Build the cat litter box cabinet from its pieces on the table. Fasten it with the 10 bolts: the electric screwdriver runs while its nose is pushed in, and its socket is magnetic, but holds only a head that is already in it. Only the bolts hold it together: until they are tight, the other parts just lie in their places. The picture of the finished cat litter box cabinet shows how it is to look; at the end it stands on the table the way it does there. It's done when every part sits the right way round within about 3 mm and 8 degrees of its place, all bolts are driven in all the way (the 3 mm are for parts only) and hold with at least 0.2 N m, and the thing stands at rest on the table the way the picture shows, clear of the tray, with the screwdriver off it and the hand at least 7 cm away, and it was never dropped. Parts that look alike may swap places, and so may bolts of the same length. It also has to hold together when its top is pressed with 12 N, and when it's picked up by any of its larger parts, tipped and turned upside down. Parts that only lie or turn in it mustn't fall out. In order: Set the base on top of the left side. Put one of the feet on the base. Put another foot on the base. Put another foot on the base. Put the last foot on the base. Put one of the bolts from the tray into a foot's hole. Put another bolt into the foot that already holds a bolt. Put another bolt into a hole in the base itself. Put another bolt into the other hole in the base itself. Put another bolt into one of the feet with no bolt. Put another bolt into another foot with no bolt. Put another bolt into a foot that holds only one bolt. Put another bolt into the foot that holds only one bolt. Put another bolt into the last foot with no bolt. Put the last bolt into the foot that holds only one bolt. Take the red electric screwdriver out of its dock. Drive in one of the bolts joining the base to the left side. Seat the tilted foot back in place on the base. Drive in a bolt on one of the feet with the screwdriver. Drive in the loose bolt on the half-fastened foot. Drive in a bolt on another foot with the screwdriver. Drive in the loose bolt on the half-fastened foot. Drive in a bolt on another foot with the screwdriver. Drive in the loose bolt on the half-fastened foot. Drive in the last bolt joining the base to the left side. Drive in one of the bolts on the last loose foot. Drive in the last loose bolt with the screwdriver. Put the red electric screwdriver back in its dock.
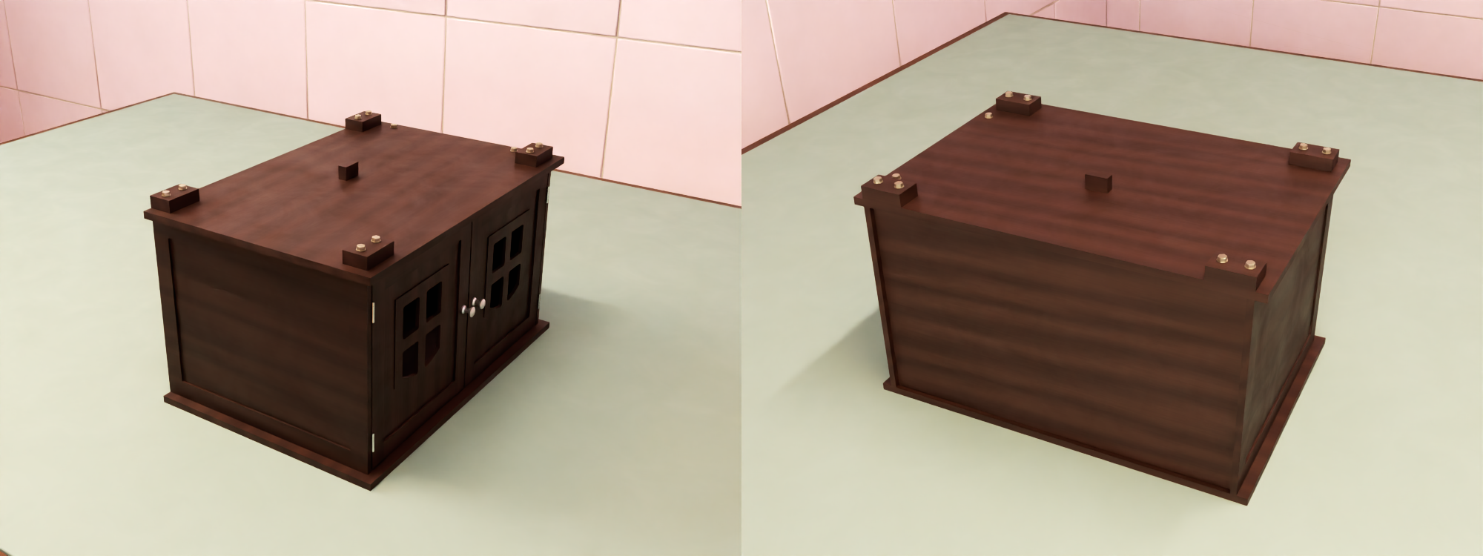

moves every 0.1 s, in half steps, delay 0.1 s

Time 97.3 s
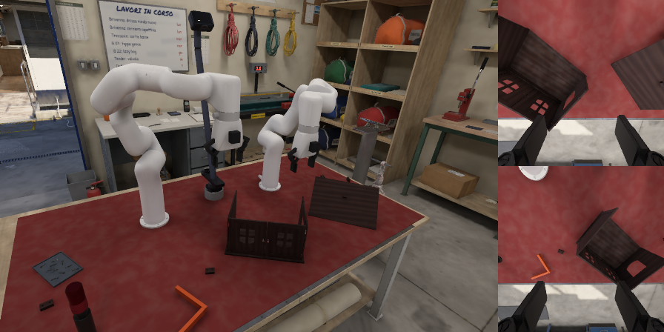C524 R483596469500600500584500555089e383549501 L556613501500600500583500555089e577559605

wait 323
R499500497 L503502502
R497500491500502500500 L511508505503496499500
R492500476500504500500 L524518511507492497500
R485500457500506500500 L540530519513488494500
R480504439500508500500 L558542529517482492500
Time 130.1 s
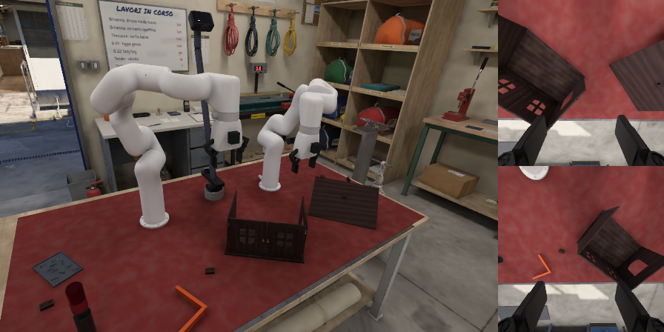C524 R481596466500600500584500554089e383549501 L560616503501600503581498558089e576559606

R475510429500510500500 L573550534520478492500
R474522427500512500500 L584554539521476490460e488492492
R476540434500512500500 L586554540522474488460
R480562446500512500460 L583554541523476487460
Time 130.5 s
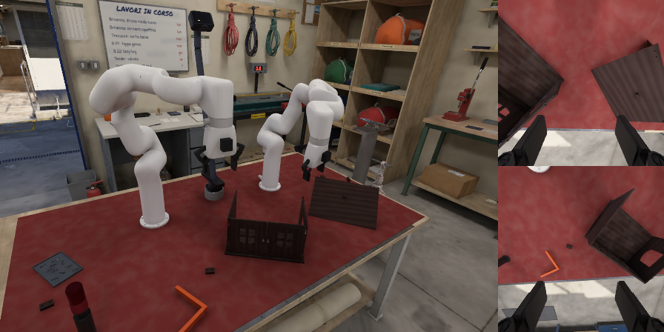C524 R476599451500600500588500547089e383549501 L575626510506598518570484569088e573557604

R483574460500512500460 L584554539523476484460
R487584470498512499460 L590554538523476484460e478488461
R491592477498512499500 L588556537521476483462
R492594480498512499464 L588554537520476480500
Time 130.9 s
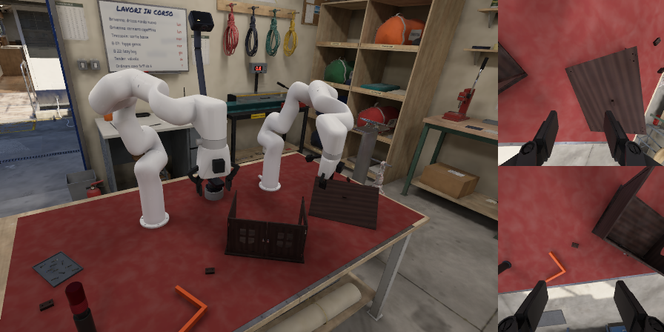C524 R473615443500600500592500539078e384549501 L593638518511593535555465576054e568554596

R493592481500512500500 L584554536520478480500
R496592485500512500500 L581554537519478479500
R494596487498512499500 L576556538518480481500
R493598486498514499500 L566552534515484481500
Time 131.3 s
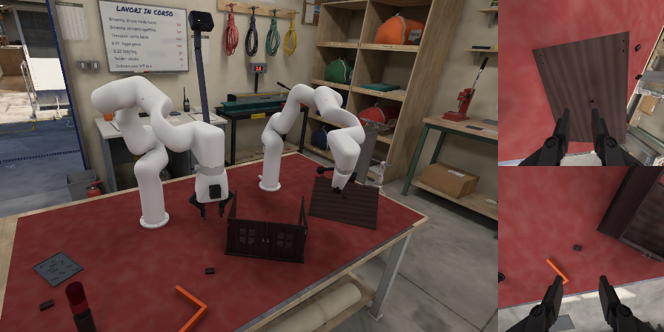C524 R472632440500600501595500532046e388548500 L609648525515586549538449577030e572556590

R494598487498512499500 L551546529512490486500
R498596489498512499500 L534538520508494491500
R498598489498512499500 L518524512504498493500
R498598492498512499500 L506514509
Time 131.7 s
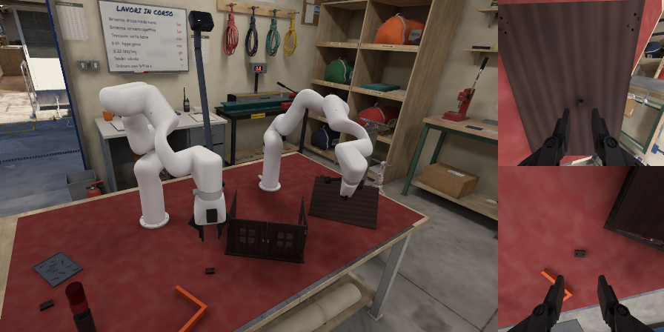C524 R471654437500600500597500522047e400547498 L621658532518579559525439575029e580562586

R497594491499512497500
R498584492499510497500
R498572492498508499500
R502552494498504499500
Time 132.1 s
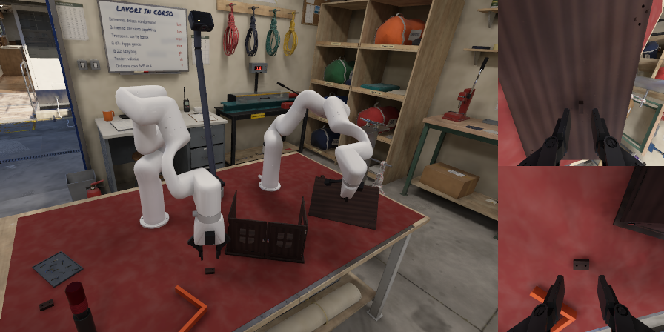C524 R470673435500600501599500515047e415550496 L621659533519578559525438574029e580562586

R501532496
R500516500
hold
hold
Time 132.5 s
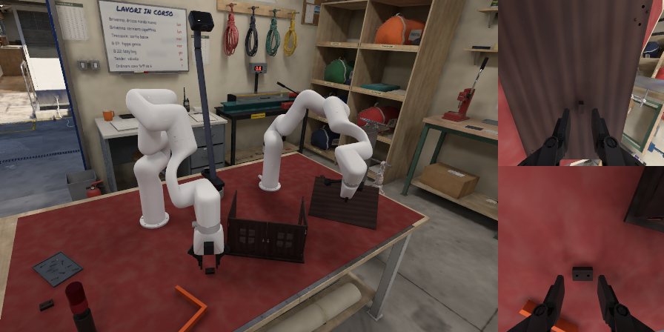C524 R470679434500600500599500514047e419551495 L621659533519578559525438575029e580562586

hold
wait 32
L500502500500498500492
L502504501
L504508505
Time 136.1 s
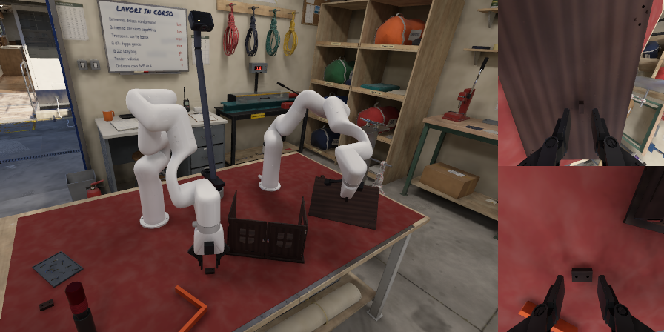C524 R471679434500600500599500514047e419551495 L621659533519579559524438575026e581562586

L505514511
L508522517
L508522517
L506518516
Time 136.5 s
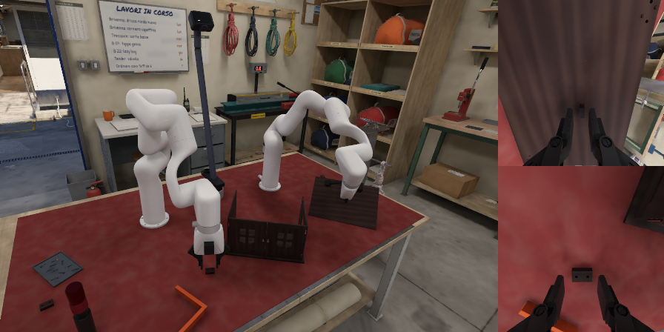C524 R471679434500600500599500514047e419551495 L622662535519578559524438575021e582563587

L503512509
L503510507
hold
hold
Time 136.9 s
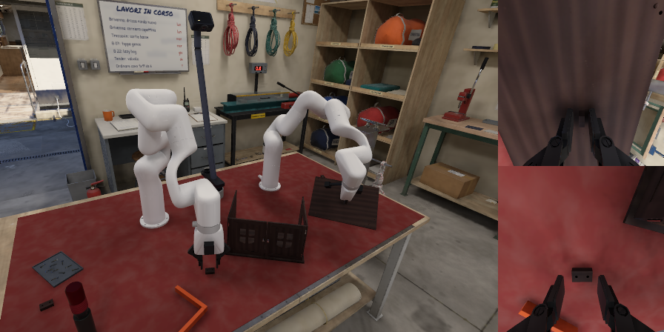C524 R471679434500600500599500514047e419551495 L623665537519579559524438575021e582563588

L501500503500500500490
L501500503500500500490
L501500503500500500478
hold
L500502500
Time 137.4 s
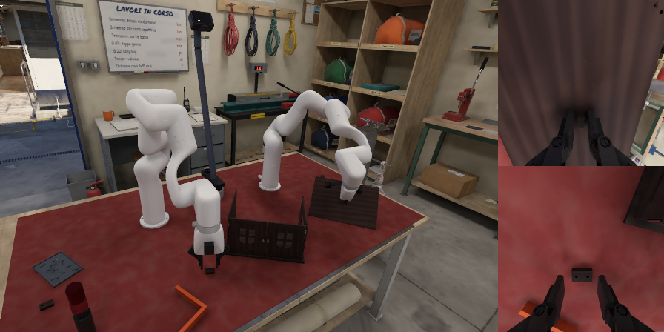C524 R471679434500600500599500514047e419551495 L623665537519579559524438575009e582563588

L500500500
hold
hold
hold
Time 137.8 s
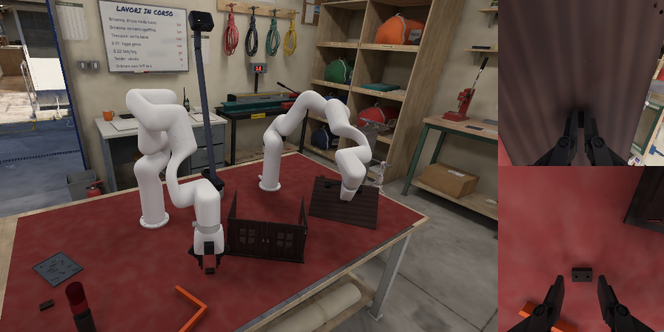C524 R471679434500600500599500514047e419551495 L623665537519579559524438575007e582563588

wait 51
L500496500
L500492500
L501484498
L501476498e486488500
L501470498
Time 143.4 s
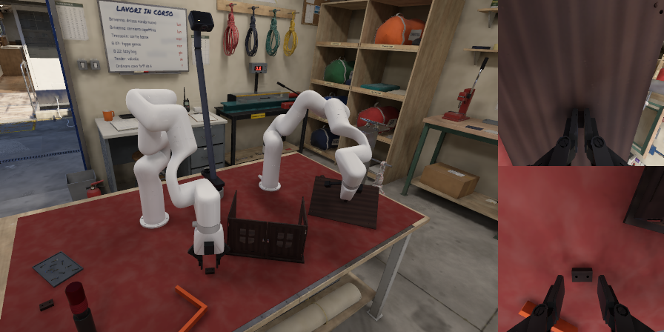C524 R471679434500600500599500514047e419551495 L623663537519579559524438575007e581562589

L498464499
L495454497497500501500
L488446492
L481438490494498501500e455474506
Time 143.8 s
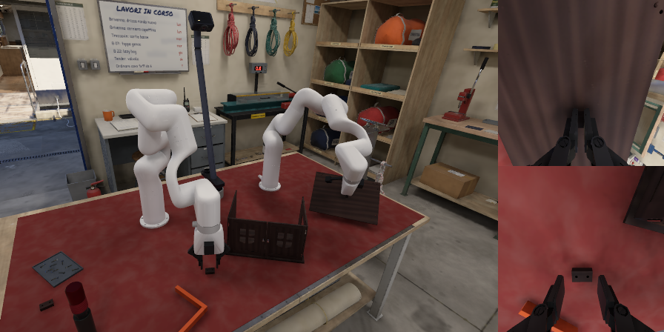C524 R471679434500600500599500514047e419551495 L622655537519580558524439576007e575558590

L473432487493496503500
L469424482490496501500
L464418481489496502500
L459414478489496502500e415470499
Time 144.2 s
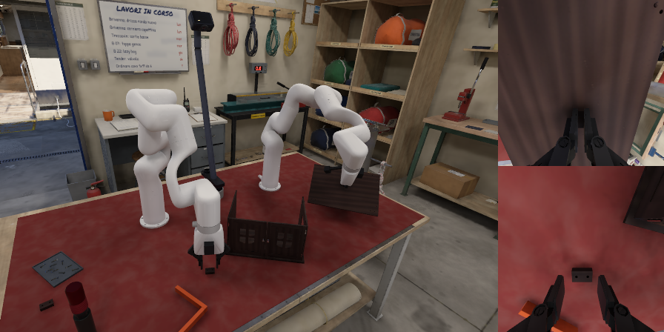C524 R471679434500600500599500514047e419551495 L616640534517583553523444580007e563552592

L457416478489496502500e428478503
L456414476487496501500
L457416478488494504500
L454418479488494504500
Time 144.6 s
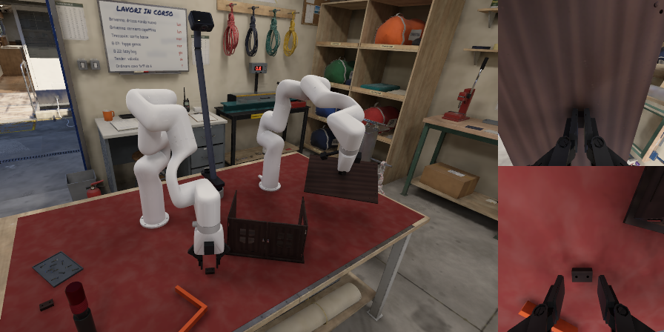C524 R471679434500600500599500514047e419551495 L608623529515588546522452585007e554549595

L449418476488496504500
L447420472488496504500
L446426469488496504500e505502503
L438432464488496504500
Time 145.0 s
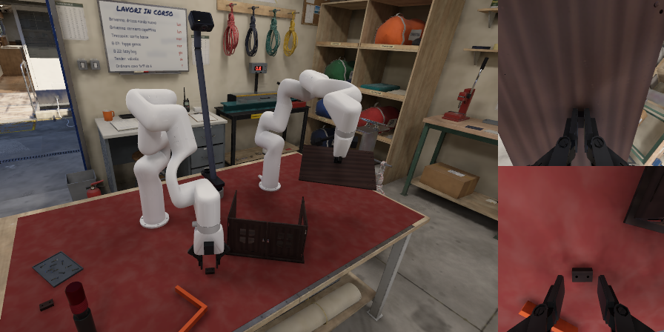C524 R470679434500600500599500514047e419551495 L599609524512591539521459589007e556550598

L430438461488496504500
L427450459488496504500
L426460456486496503500
L423472454485494504500
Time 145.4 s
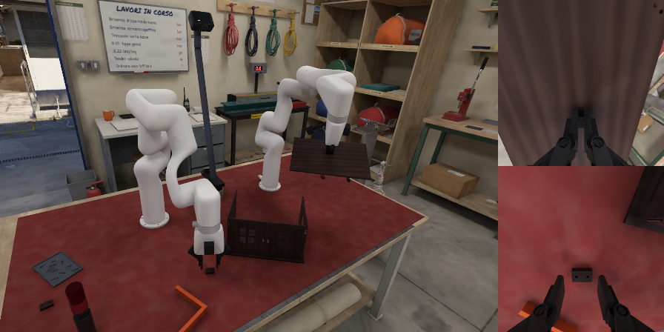C524 R471679434500600500599500514047e419551495 L583596515508595530519469593007e554549597

L420482454488496504500
L417490455488496504500
L416494454488496504500e492498490
L417496455488496504500
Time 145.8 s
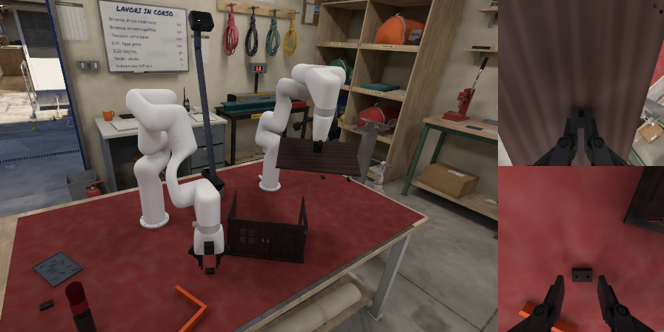C524 R471679434500600500599500514047e419551495 L566593506505598521516478596007e551548594

L417498455488496504500
L416498454487496506500
L416496454487496506500
L417496455488496504500
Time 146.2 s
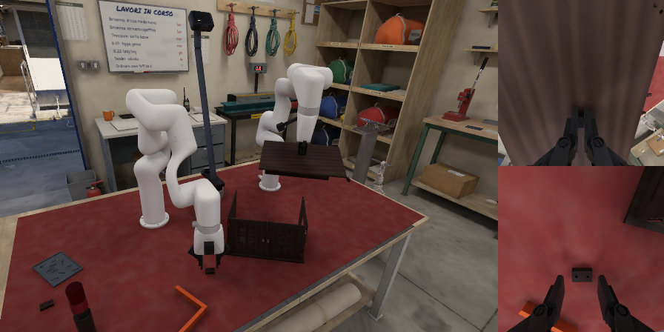C524 R471679434500600500599500514047e419551495 L549593496501599513513487598007e546548591

L417498455488496504500
L422502458488498504500
L433504463488498504500
L446508469491498503500
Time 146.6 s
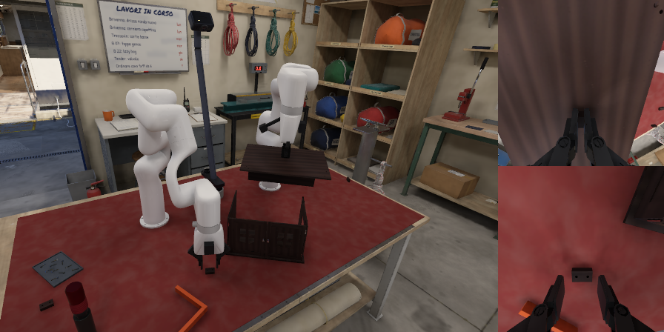C524 R471679434500600500599500514047e419551495 L532593488499600505511495599007e541548588

L459512478493498503500
L474510488
L487508491496498502500
L493508496
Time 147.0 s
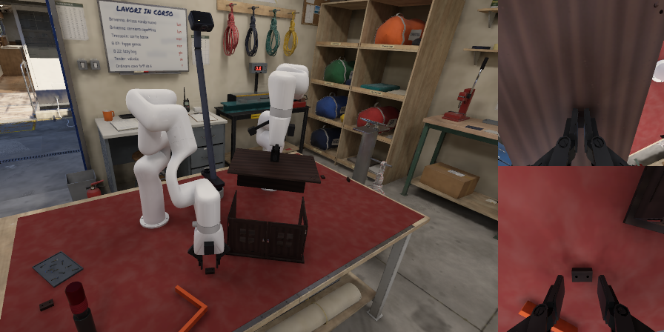C524 R471679434500600500599500514047e419551495 L525595483497600501510499600007e539548587

hold
L502500501
hold
L500500500
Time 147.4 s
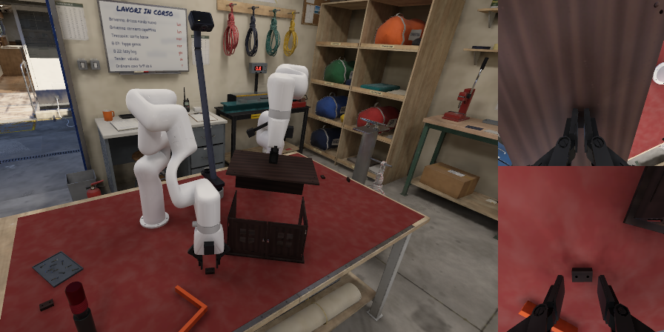C524 R471679434500600500599500514047e419551495 L524596483497600500509500600007e540548587

hold
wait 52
L500500500
L500502500
L502508501498500499500
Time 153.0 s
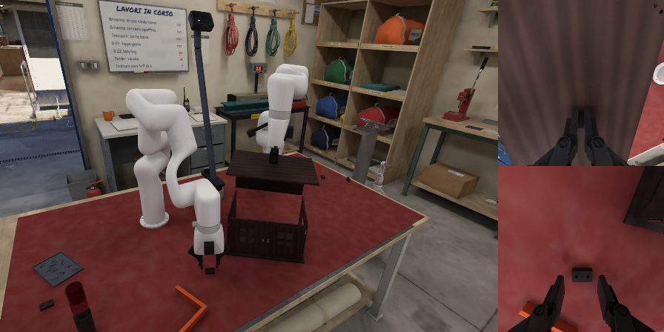C524 R471679434500600500599500514047e419551495 L524597483497600500509500600007e540548587

L503512499
L503514499
L500510500
L503508499
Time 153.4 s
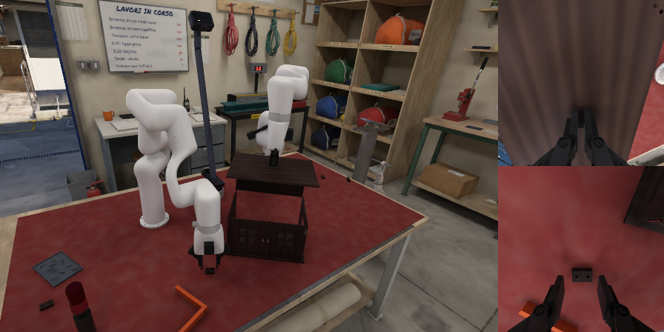C524 R471679434500600500599500514047e419551495 L525599483497600500509500600007e540548588

L504504498
L506502499
L506500502
L506500502
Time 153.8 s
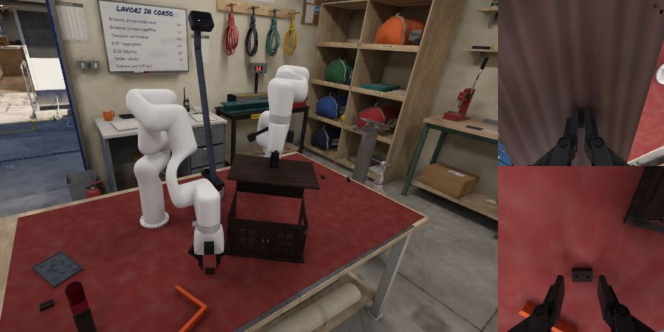C524 R471679434500600500599500514047e419551495 L525601483497600500509500600007e541548588

L505498503
L504500505501500498500
hold
L503498502501498498500
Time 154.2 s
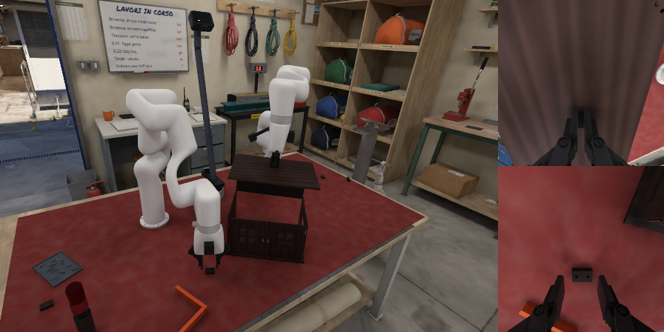C524 R471679434500600500599500514047e419551495 L526601484497600500509500600007e542548589

L501498503
hold
hold
hold
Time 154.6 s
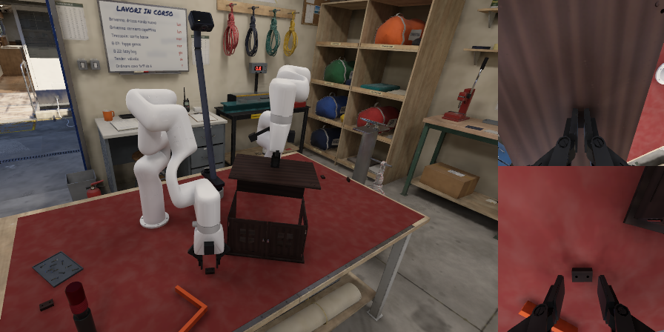C524 R471679434500600500599500514047e419551495 L526601484497600500509500600007e542548589

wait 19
L502500501
L502502501
L502504501500500500500
hold
L501500503
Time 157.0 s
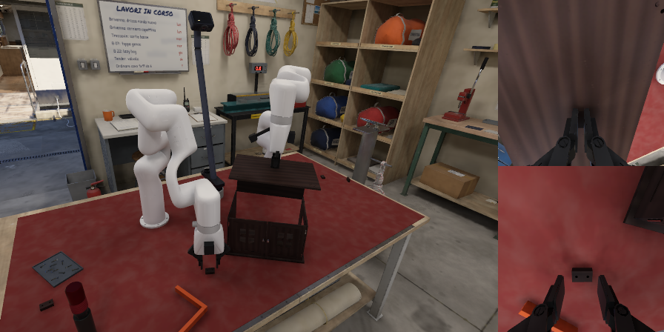C524 R471679434500600500599500514047e419551495 L526602484497600499509501600007e542548589

hold
L501500503
L501500503500502500500
L501502503
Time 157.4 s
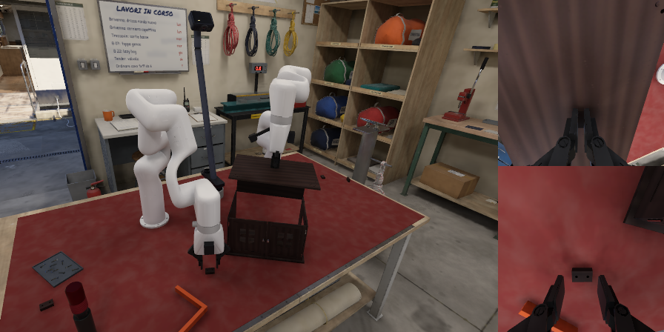C524 R471679434500600500599500514047e419551495 L526602484497600499510501600007e543548590

hold
L500498500501500498500
L499498502
Le507500497
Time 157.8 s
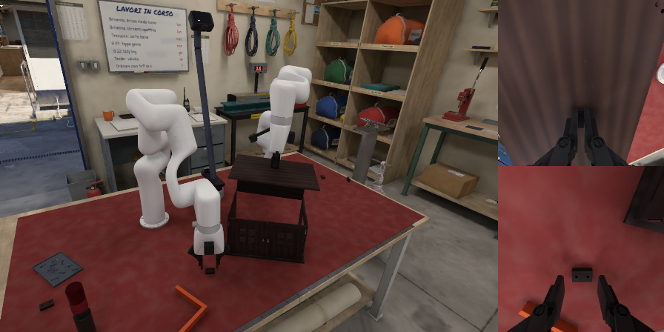C524 R471679434500600500599500514047e419551495 L526602485497600499510501599007e543548590

L499500502
L500502500
L500504500
L500504500
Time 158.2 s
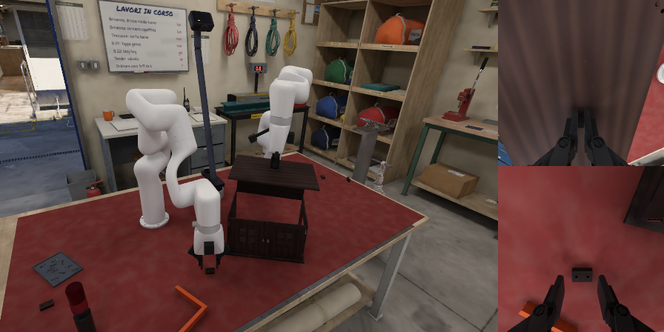C524 R471679434500600500599500514047e419551495 L526603485497600499510501599007e544548590

hold
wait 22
L502500501
L503502499501500498500
L503504499
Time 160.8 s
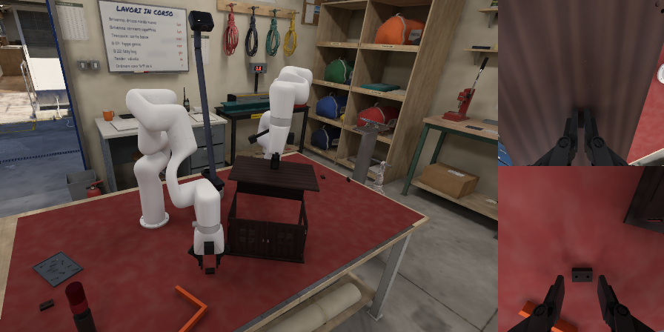C524 R470679434500600500599500514047e419551495 L526603485497600499510501599007e544548590

L503504499501500496500
L500504500
L497506501501500496500
L497508501499500494500
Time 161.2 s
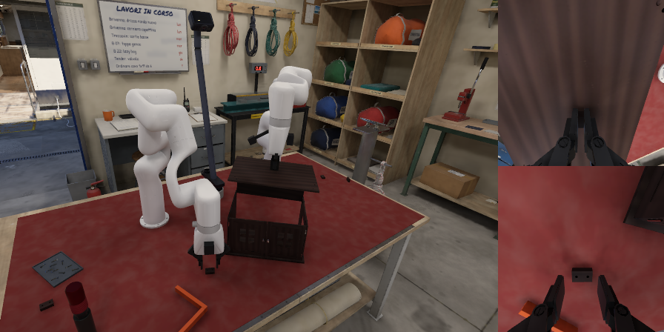C524 R471679434500600500599500514047e419551495 L526604484498600499510501599007e544548590

L496506502499500494500
L497502501501500496500
hold
hold
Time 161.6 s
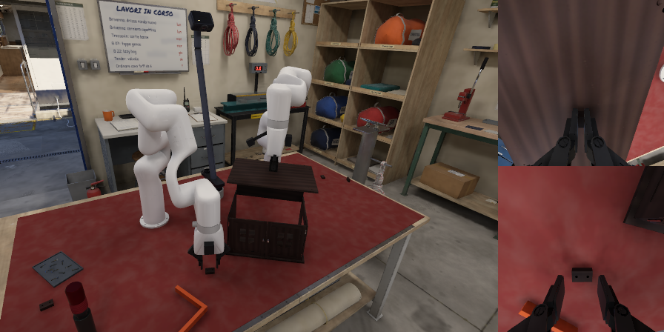C524 R471679434500600500599500514047e419551495 L525605484500600499510501599007e544548590

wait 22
L500500500
L497504501499500497500
L494508501
L496510502499500497500
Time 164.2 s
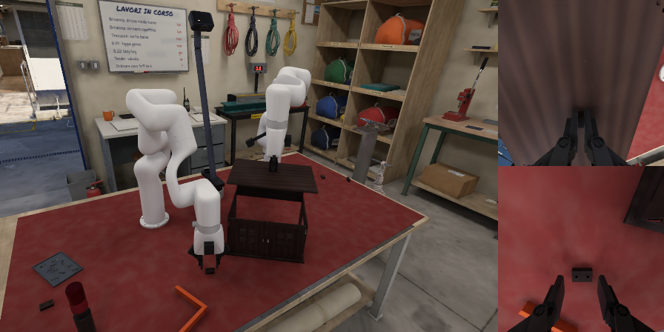C524 R471679434500600500599500514047e419551495 L525606484502600499510501599007e544548590

L497508501499500497500
L497510501
L499510502
L502510501
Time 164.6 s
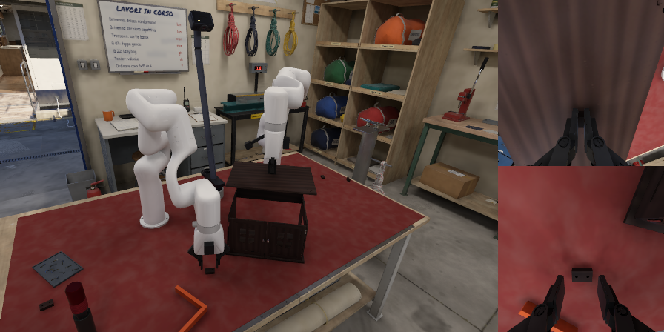C524 R471679434500600500599500514047e419551495 L524608485503600499510501599007e544548590

L502508501
L502512501
L500512500
L502514501
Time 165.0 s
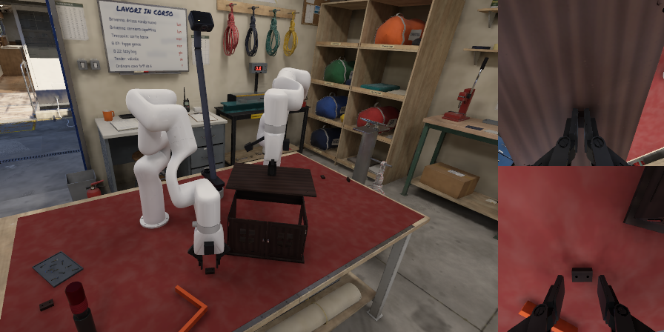C524 R471679434500600500599500514047e419551495 L524611485503600498510501599007e544548590

L502512501
L502510501
L502514501
L502512501
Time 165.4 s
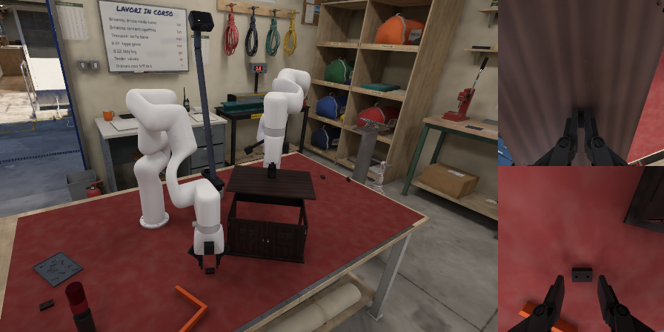C524 R471679434500600500599500514047e419551495 L524613484502600499510501599007e544548590

L502514501
L502512501
L502514501
L503514499
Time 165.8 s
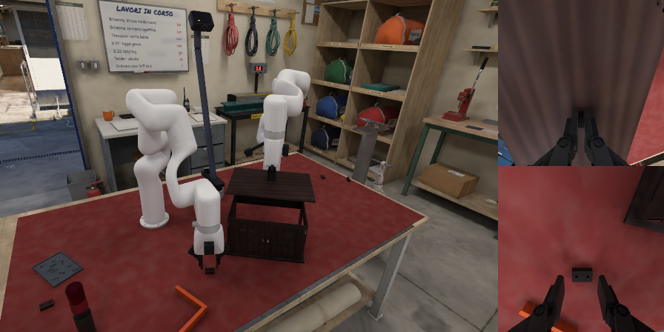C524 R471679434500600500599500514047e419551495 L524616484502600499510501599007e544548590

L501514498
L501512498
L502510501
L502510501
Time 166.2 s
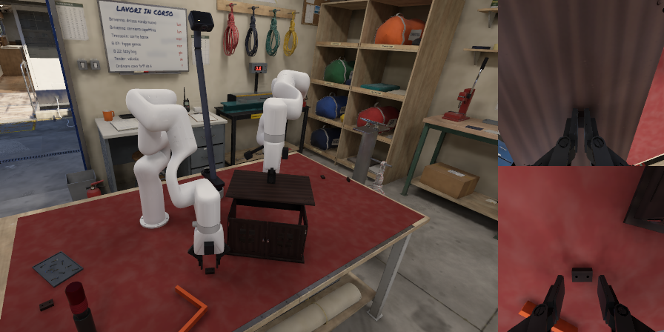C524 R471679434500600500599500514047e419551495 L524619484502600499510501599007e543548590

L502510501
L502512501
L502512501
L502512501
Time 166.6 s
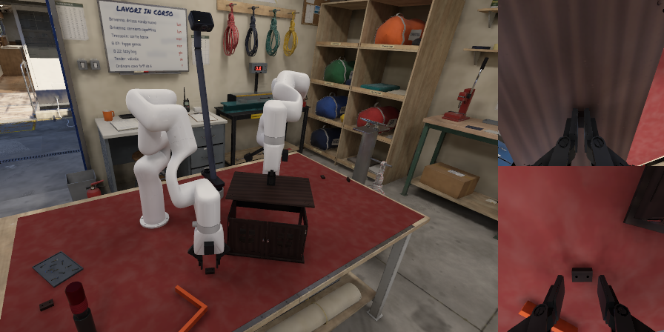C524 R471679434500600500599500514047e419551495 L524621484502600499510501599007e543548589

L500512500
L500512500
L500512500
L502510501
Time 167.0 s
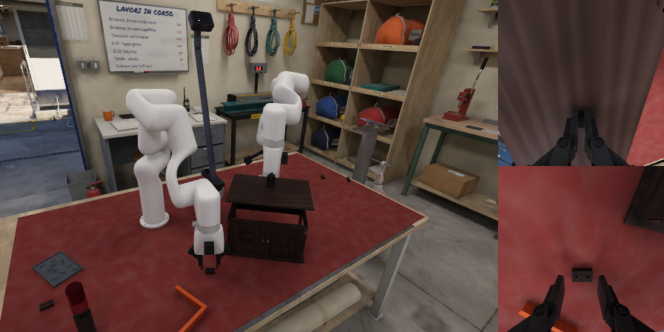C524 R471679434500600500599500514047e419551495 L524623484503600499510501599007e543548589

L502512501
L501512503
L501512503
L501512503
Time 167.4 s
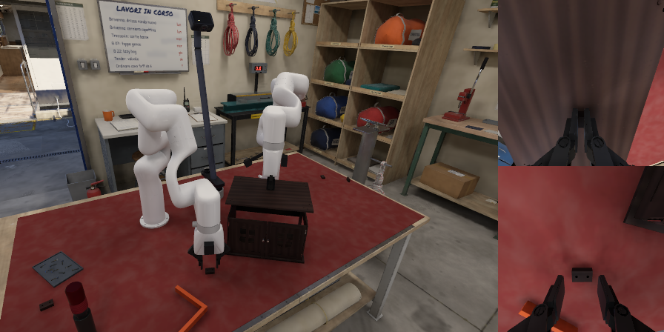C524 R471679434500600500599500514047e419551495 L524626484503600498511501599007e542548589

L501512503
L499512502
L499512502
L499512502
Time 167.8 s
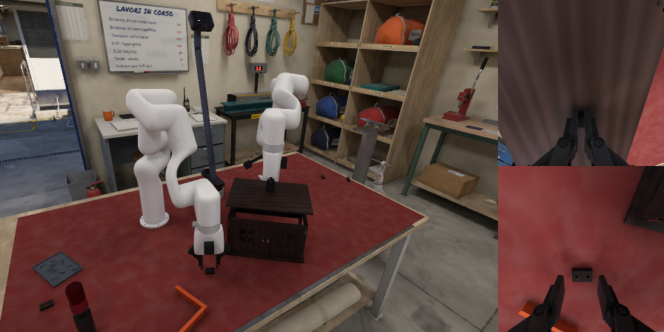C524 R471679434500600500599500514047e419551495 L524628484503600499510501599007e542548589

L501512503
L501510503
L501512503
L501514503
